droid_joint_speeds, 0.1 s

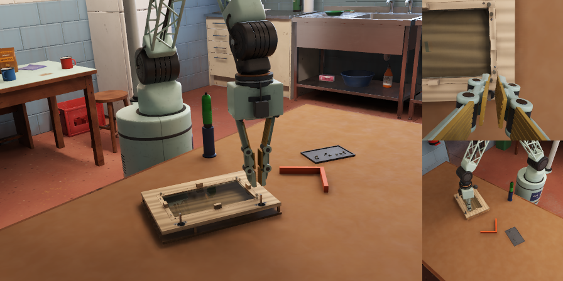R joints 82 34 111 -1 33 16, 135 -717 95, 0 -4 -100, 99 -11 0, 11. Torso joints 5. Base. Camera -254 -1656 574, 26 90 -35, 95 -30 -5

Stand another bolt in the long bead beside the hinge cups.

[0.00, 0.01, -0.02, 0.00, 0.01, 0.00, 0.94, 0.000, 0.000, 0.000, 0.00]
